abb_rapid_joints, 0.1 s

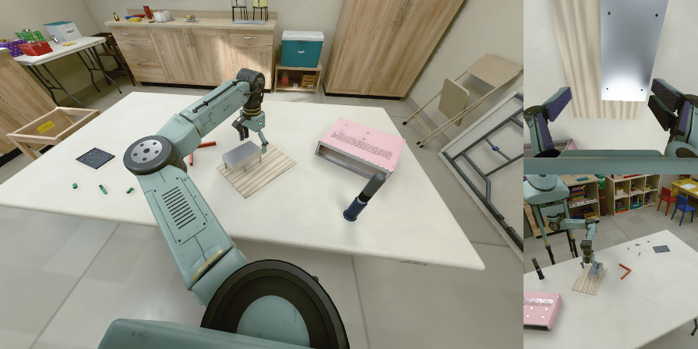R joints -54 96 83 83 -95 -98 10, 793 120 119, 0 -1 -100, 64 77 -1, 113. Torso joints 617. Base. Camera 233 11 583, 65 9 -75, 13 -99 0
MoveAbsJ [-53.6,95.5,82.9,82.7,-94.9,-97.6,10.0], vmax, fine, tool0;
g_MoveTo 112.9;
Set_torso [616.6];
Set_base [0.0,0.0,0.0];

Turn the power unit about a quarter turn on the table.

MoveAbsJ [-55.9,95.5,82.9,81.9,-94.5,-97.8,14.1], vmax, fine, tool0;
Set_torso [619.0];
Set_base [0.2,-0.1,0.0];
